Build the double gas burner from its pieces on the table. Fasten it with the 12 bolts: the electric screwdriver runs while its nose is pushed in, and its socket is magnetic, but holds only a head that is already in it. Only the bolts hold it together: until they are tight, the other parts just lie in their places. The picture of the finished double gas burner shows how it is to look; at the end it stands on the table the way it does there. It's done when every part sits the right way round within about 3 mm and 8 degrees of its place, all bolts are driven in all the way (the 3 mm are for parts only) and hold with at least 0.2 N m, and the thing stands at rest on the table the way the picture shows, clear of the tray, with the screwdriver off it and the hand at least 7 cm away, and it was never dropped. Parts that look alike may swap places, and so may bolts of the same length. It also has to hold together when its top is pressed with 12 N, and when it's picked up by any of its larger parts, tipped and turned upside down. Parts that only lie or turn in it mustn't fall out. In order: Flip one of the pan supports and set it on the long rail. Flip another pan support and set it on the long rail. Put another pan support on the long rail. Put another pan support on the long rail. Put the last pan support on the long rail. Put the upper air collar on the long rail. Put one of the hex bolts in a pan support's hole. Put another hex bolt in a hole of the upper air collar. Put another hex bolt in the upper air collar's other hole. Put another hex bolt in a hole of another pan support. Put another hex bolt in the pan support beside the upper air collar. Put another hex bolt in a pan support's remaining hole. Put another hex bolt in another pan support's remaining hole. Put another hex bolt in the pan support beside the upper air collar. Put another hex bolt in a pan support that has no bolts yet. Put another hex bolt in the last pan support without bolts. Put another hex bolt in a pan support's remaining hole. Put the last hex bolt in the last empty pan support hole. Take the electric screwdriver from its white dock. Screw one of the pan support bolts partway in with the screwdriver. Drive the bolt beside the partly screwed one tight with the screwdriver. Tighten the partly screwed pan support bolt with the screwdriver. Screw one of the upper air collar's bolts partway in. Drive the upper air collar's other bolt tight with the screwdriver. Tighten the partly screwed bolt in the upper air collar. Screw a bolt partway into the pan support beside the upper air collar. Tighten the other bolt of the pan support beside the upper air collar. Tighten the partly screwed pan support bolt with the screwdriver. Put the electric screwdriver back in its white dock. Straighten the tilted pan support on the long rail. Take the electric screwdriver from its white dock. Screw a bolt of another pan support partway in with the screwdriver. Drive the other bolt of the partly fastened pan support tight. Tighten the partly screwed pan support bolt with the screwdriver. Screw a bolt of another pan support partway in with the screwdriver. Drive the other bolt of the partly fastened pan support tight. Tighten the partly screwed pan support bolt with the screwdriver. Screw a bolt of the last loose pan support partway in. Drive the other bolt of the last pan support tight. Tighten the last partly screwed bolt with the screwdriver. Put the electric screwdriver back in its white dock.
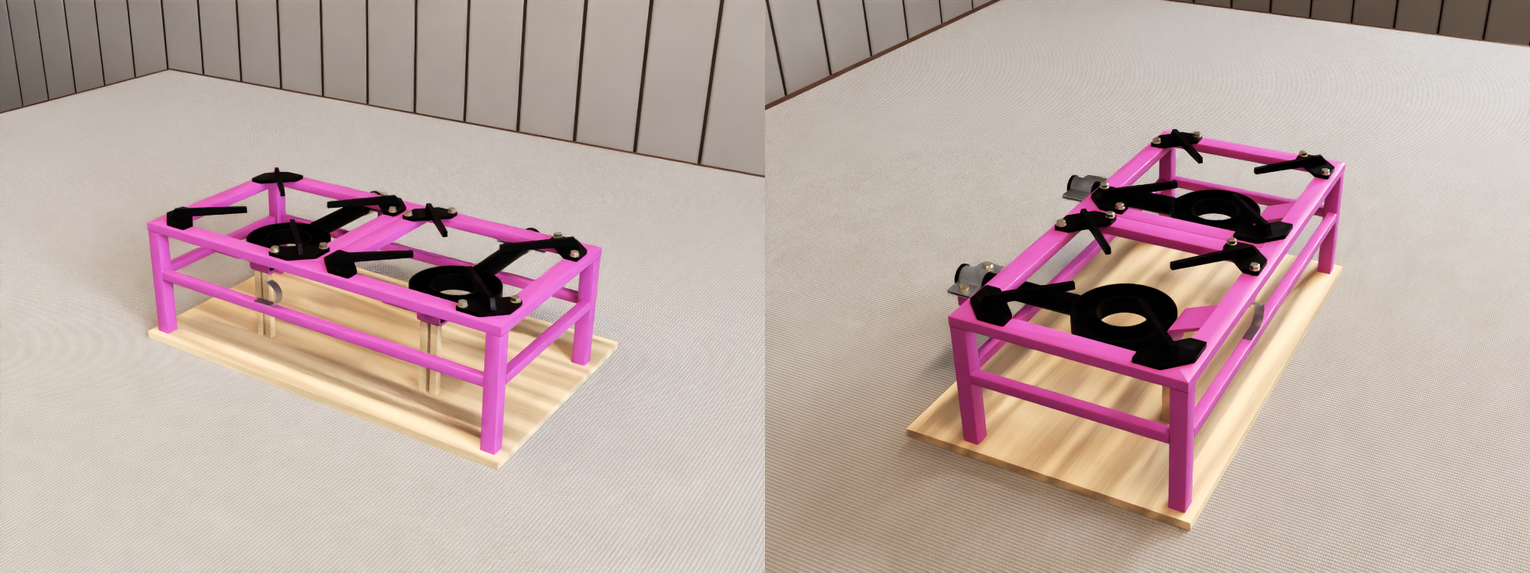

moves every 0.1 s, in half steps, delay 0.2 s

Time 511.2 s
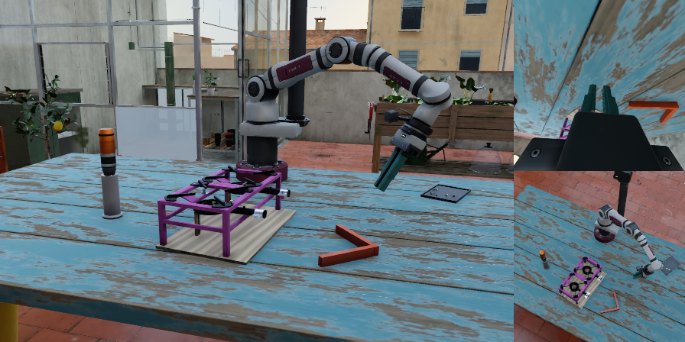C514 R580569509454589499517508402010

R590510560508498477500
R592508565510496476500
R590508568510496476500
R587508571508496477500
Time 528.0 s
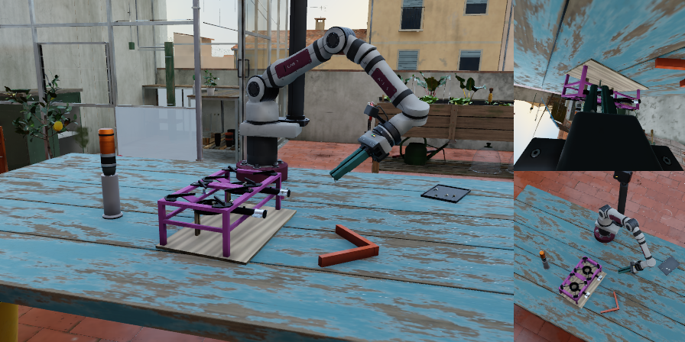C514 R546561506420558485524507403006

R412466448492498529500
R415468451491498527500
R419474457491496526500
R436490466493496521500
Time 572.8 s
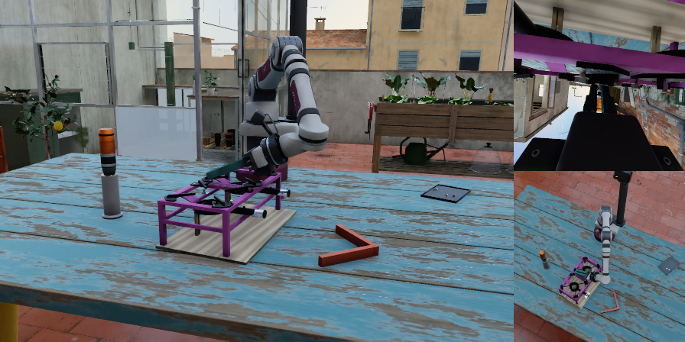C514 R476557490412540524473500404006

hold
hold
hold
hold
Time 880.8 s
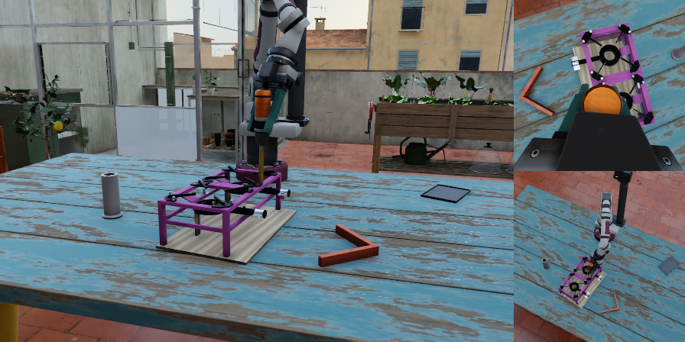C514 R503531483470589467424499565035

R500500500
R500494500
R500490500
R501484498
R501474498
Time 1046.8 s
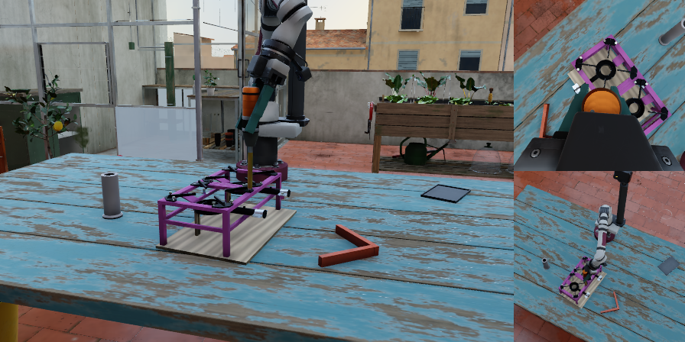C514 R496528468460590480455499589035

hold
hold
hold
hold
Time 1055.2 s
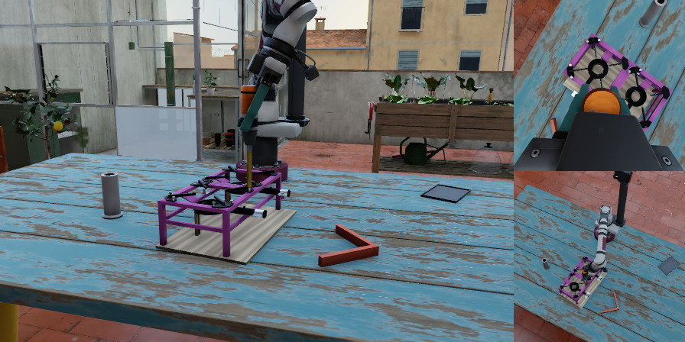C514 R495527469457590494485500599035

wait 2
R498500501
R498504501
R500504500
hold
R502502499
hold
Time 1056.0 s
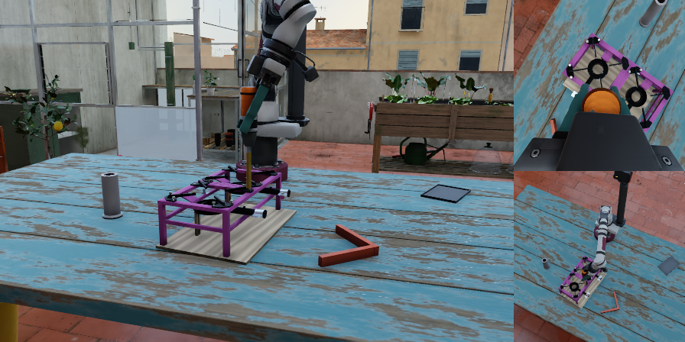C514 R495528469457590494485500599035

hold
hold
hold
hold
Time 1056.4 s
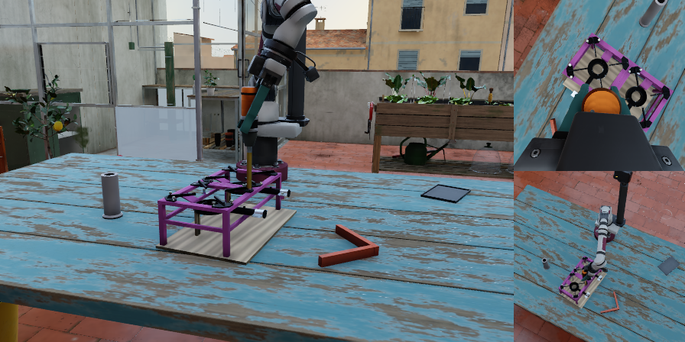C514 R495528469457590494485499599035

hold
hold
hold
hold
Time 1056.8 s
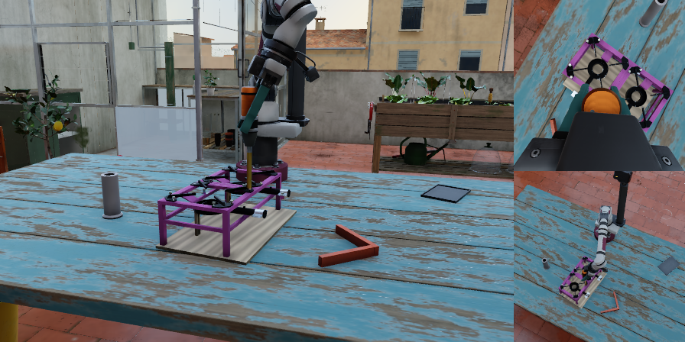C514 R495528469457590494485499599035

hold
hold
R502500499
R502494499
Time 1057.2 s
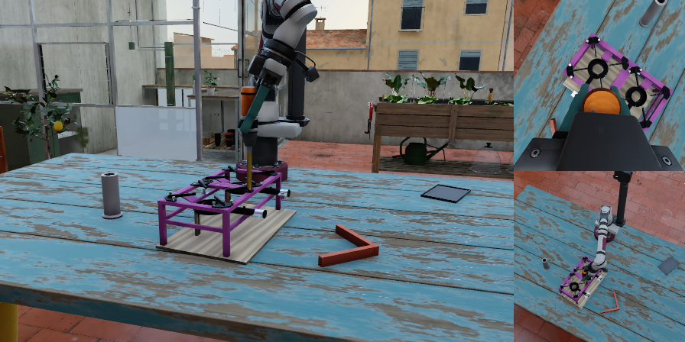C514 R495528469457590494485499599035

R500488500
R498486501500504500500
R498488501500510500500
R496490501500518500500
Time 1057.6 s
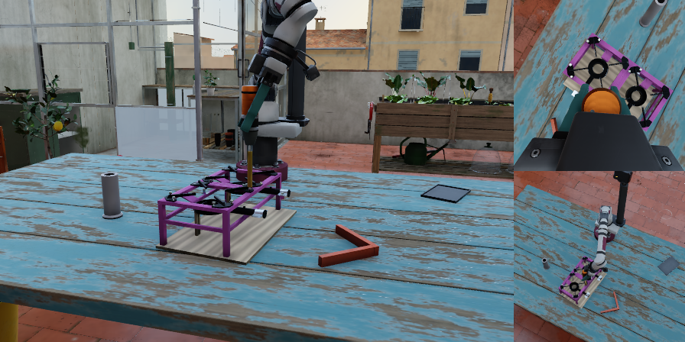C514 R495527469457590494485500599035

R496494501500524500500
R494496500501526502500
R494498500501526502500
R494498500500524500500
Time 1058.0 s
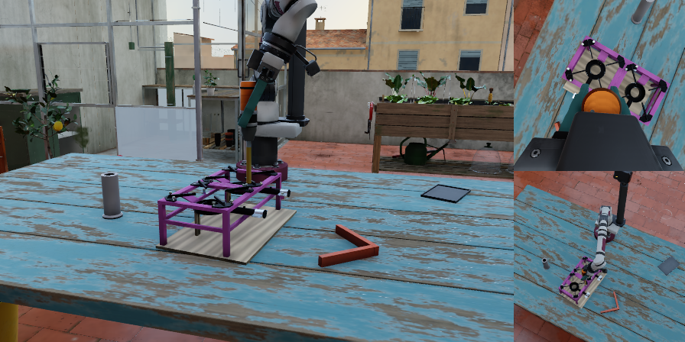C514 R495525470457590499497500600035

R495498497500518500500
R497498497500510500500
hold
R500500500
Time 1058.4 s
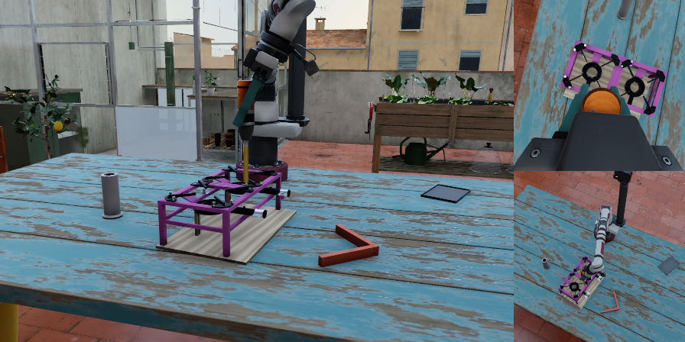C514 R493525469457590507515499599035

hold
hold
hold
hold
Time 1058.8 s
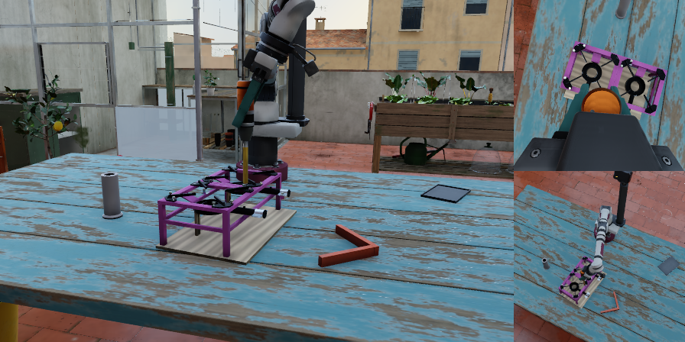C514 R493525469457590508516499599035

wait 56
R502498501
R507502502
R511504503
R512506505
R510508505
R505506503
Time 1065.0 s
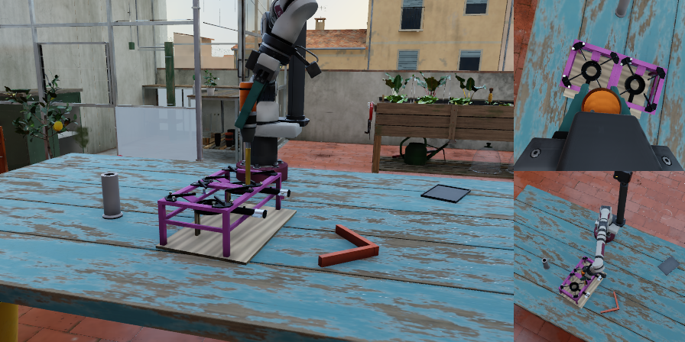C514 R495526470457590508516499599035

R501504502
R500500500
hold
hold
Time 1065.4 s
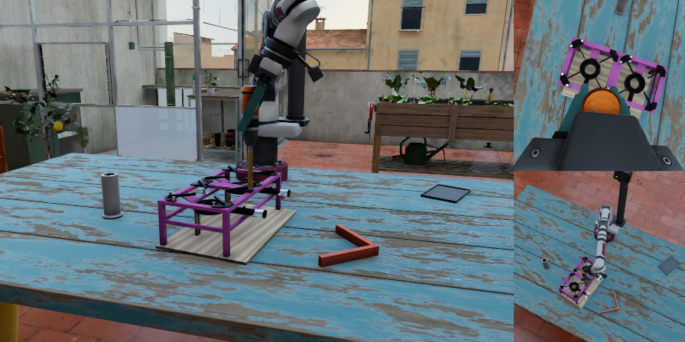C514 R496527470457590508516499599035

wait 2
R500502500
R501504502
R499504502
hold
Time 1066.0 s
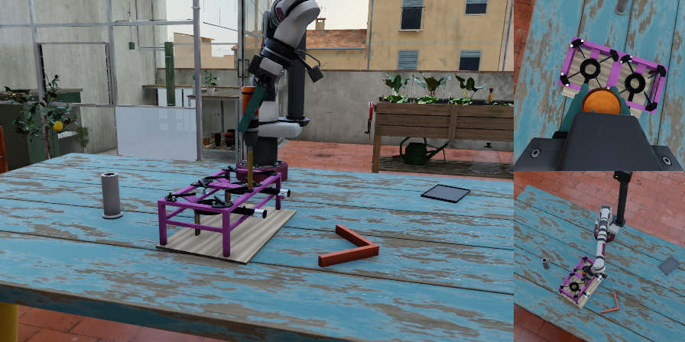C514 R496528470457590508516499599035

hold
R500502500
hold
hold
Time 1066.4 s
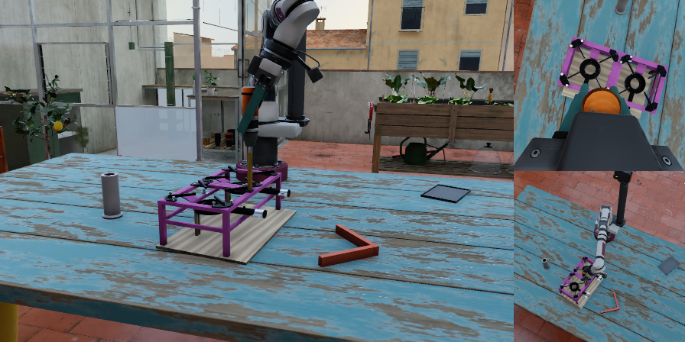C514 R495528470457590508516499599035

hold
hold
hold
hold
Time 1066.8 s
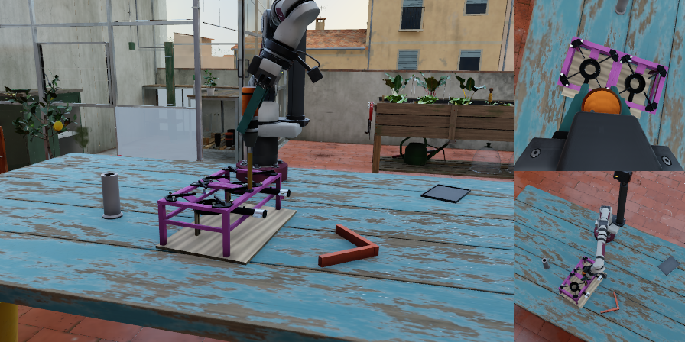C514 R495528470457590508516499599035

hold
hold
hold
hold
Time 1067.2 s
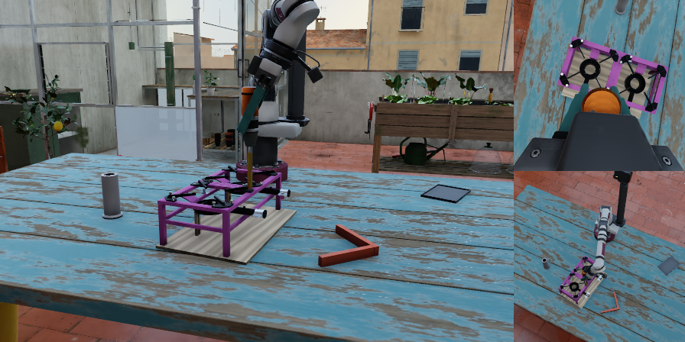C514 R495528470457590508516499599035

hold
R500500500
R500494500
R498488501
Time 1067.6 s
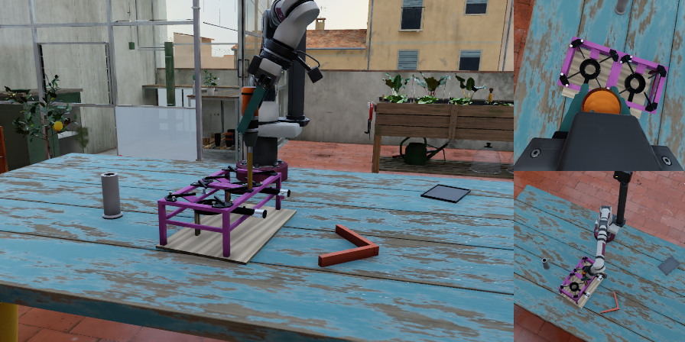C514 R495528470457590508516499599035

R498484501500496500500
R499486496500488500500
R500490494500480500500
R499494496500472500500
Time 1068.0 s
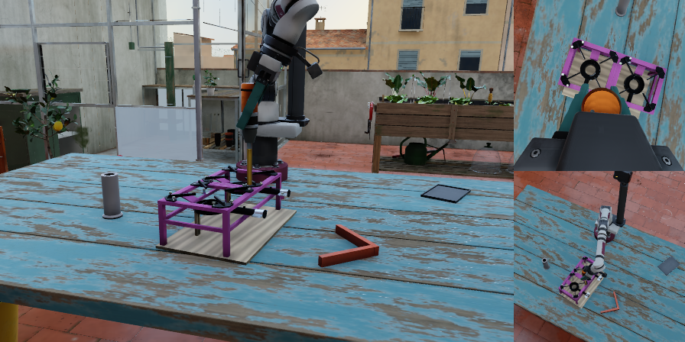C514 R495526470457590507513499599035

R499496496500466500500
R498496494500464500500
R498496494500464500500
R496498495500464500500
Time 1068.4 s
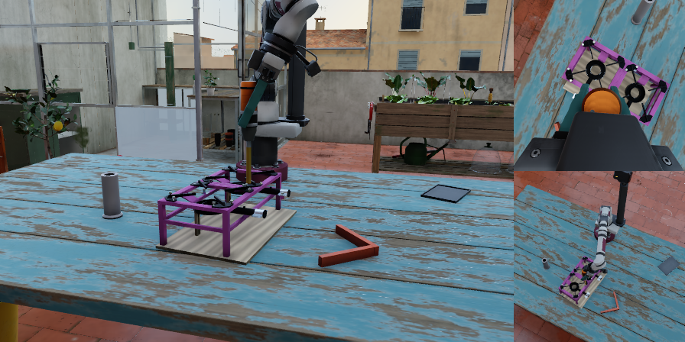C514 R495525469456590497491499600035

R496498495500464500500
R498496494499466498500
R498496494499470498500
R499498496500476500500
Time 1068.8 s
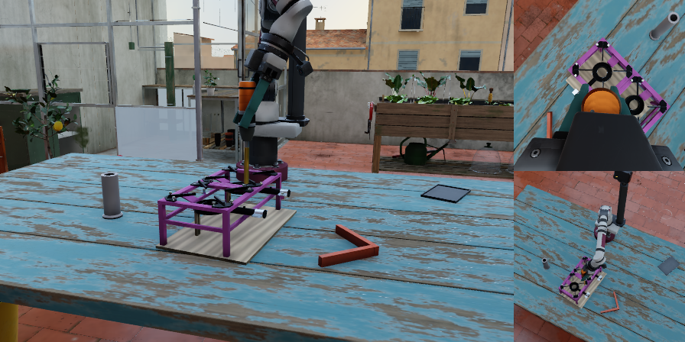C514 R494525468459590485464499593035

R499498498500486500500
hold
hold
hold
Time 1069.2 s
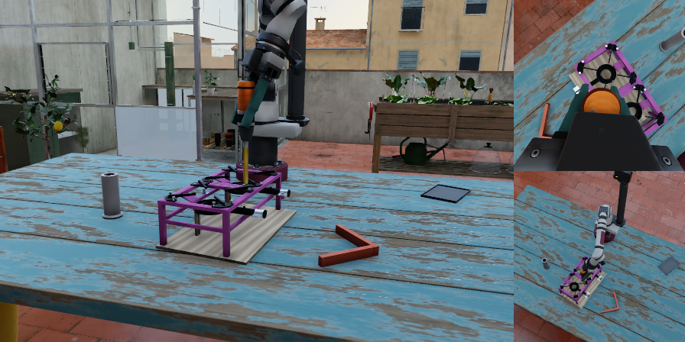C514 R494525467462590479451500587035

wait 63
R505502505
R510506507
R510506505
R507506504
R505508503
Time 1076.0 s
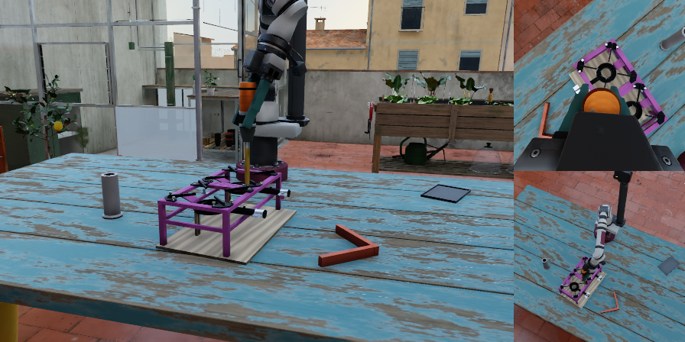C514 R495526468462590479451500587035

hold
R500500500
hold
hold
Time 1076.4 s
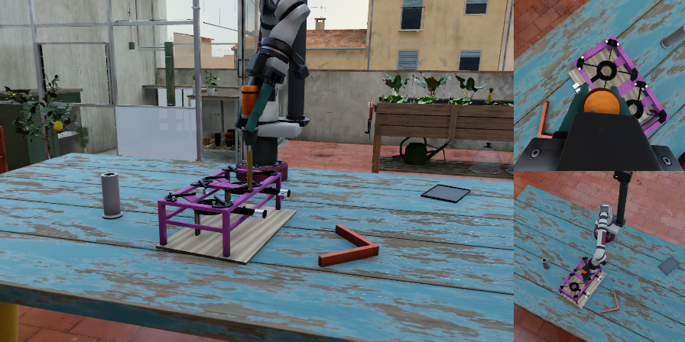C514 R496527468462590479451500587035

hold
hold
R500500500
R499500498
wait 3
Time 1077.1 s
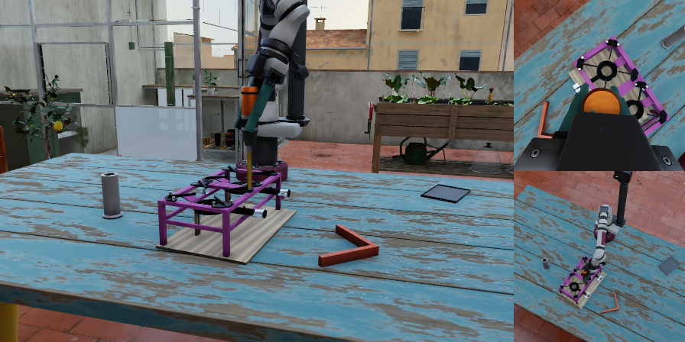C514 R496528468462590479451500587035

hold
hold
hold
R501498502
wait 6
R500500500
R500502500
R500502500
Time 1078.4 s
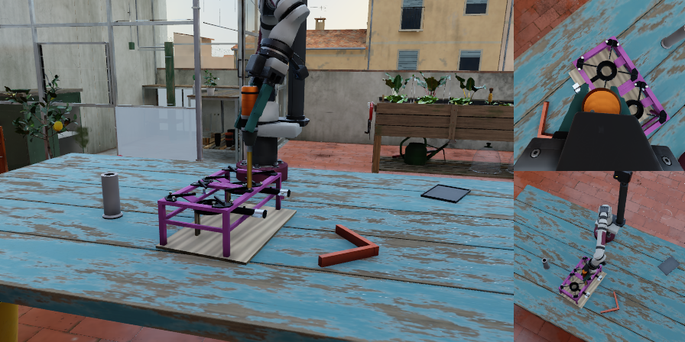C514 R496527468462590479451500587035

hold
R502500499
hold
hold
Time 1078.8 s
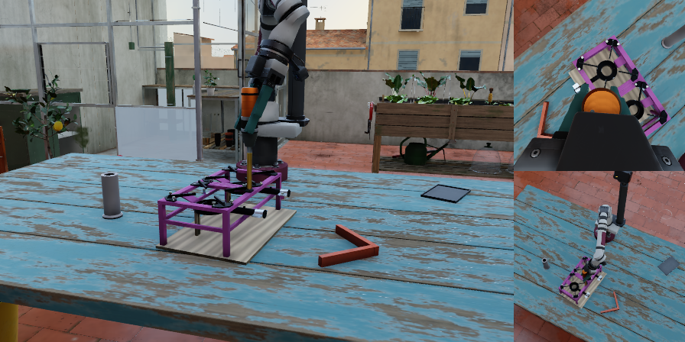C514 R496528468462590479451500587035

hold
hold
hold
hold
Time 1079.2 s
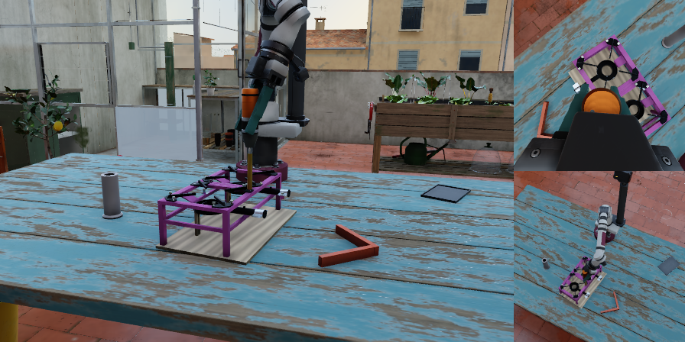C514 R496528468462590479451499587035

hold
hold
hold
hold
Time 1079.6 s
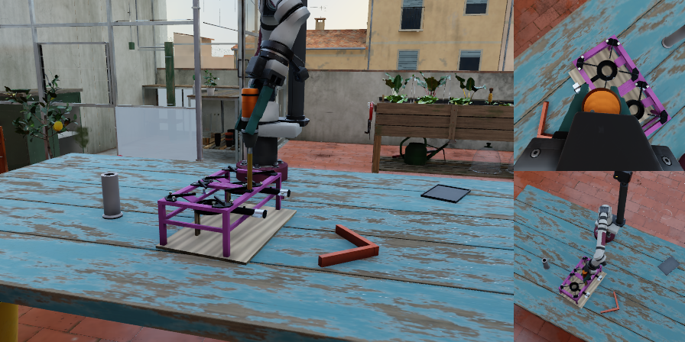C514 R496528468462590479451499587035

R502500499
R502504499
R500508500
R501512502
hold
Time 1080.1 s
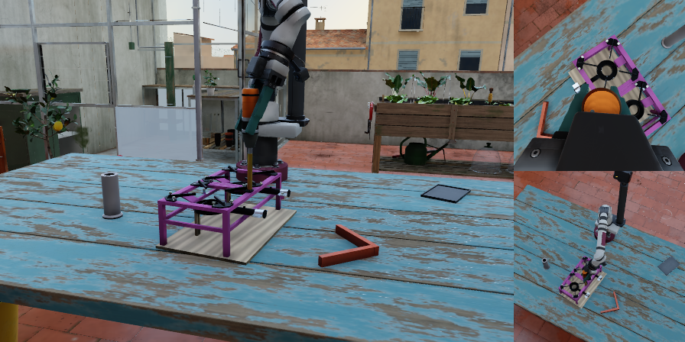C514 R496528468461590479451499587035

hold
R498508501
hold
R498506501
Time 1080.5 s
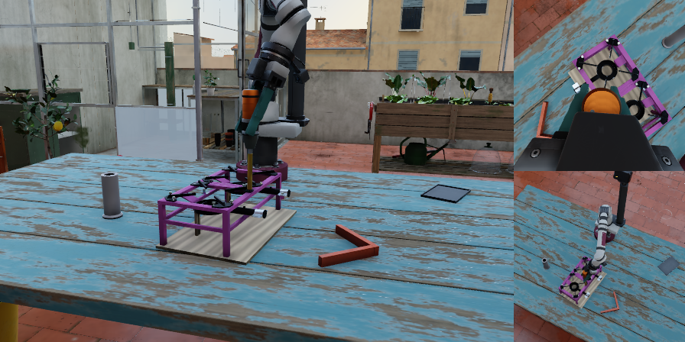C514 R496529468461590479451499587035

hold
hold
hold
R499504502
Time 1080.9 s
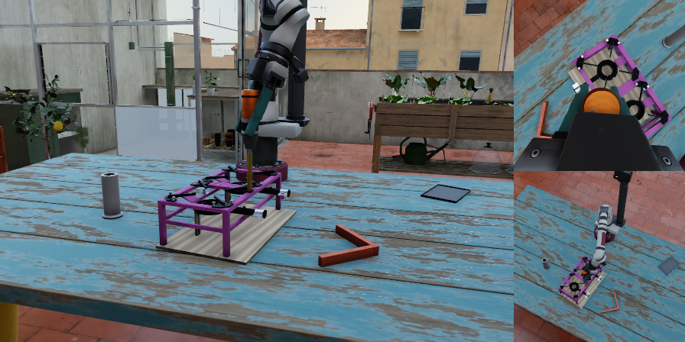C514 R496529468462590479451500587035

hold
R500506500
hold
R500508500
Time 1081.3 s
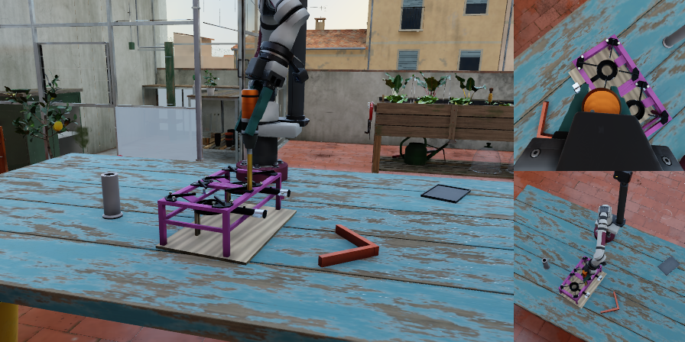C514 R496529468462590478451500587035

hold
R500508500
hold
hold
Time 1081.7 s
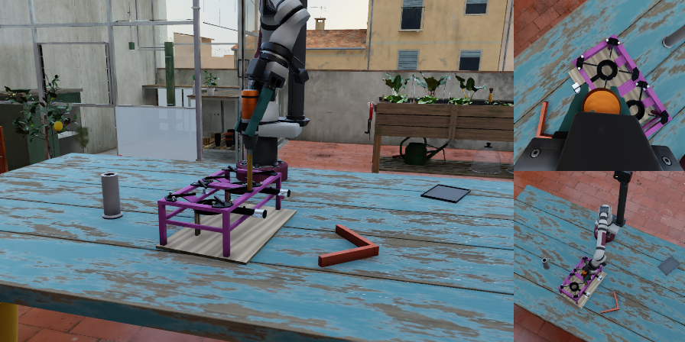C514 R496529468462590479451500587035

hold
hold
hold
hold
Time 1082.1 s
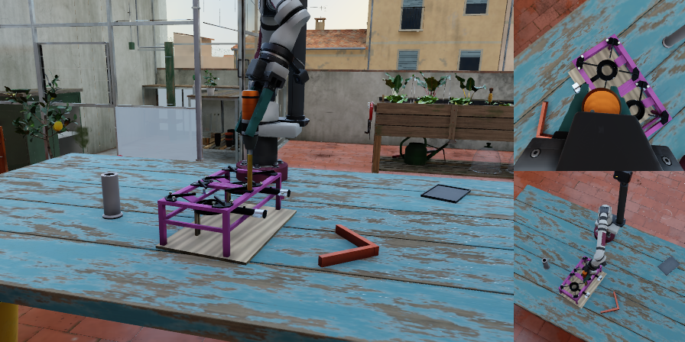C514 R496530468462590479451499587035

hold
hold
R501506502
hold
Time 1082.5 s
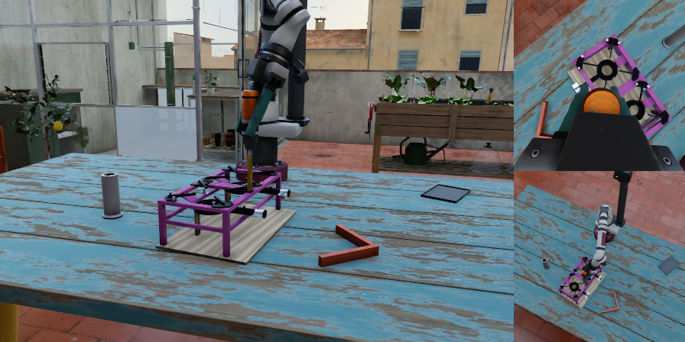C514 R496530468462590479451499587035

R500508500
hold
hold
hold
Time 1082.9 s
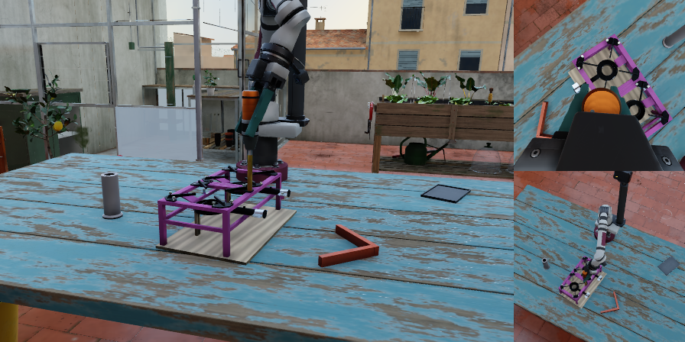C514 R496530468462590479451499587035

hold
R500508500
hold
hold
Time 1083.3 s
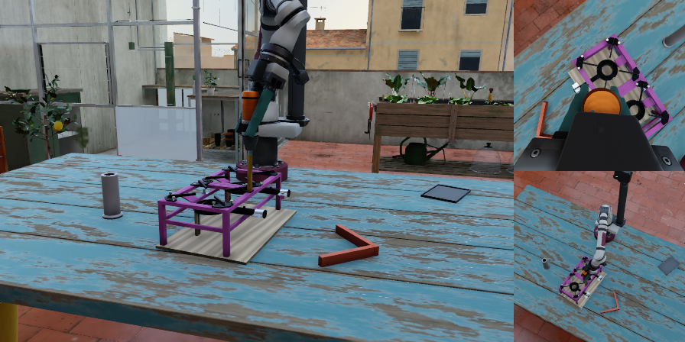C514 R496530468462590479451499587035

R499506502
R499508502500500500500
R498506501
R500500500
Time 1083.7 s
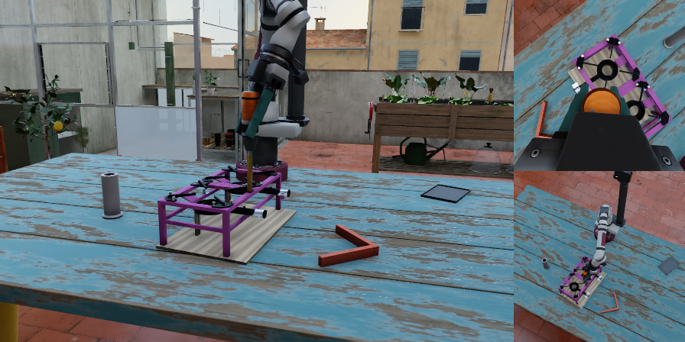C514 R496530468462590478450500586035

R500492500
R500488500
R500482500
R500478500
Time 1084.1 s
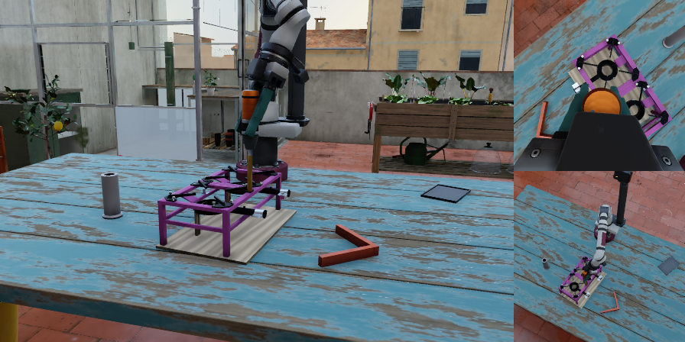C514 R496529468462590479451499587035

R500476500
hold
hold
R500498500
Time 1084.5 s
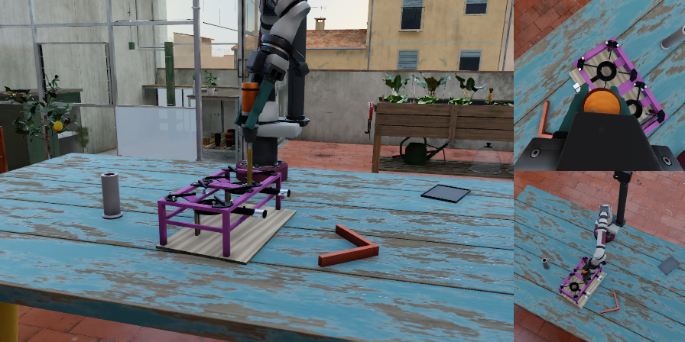C514 R496525468462590479450499587035

hold
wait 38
R497500511
R490504532
R485508542
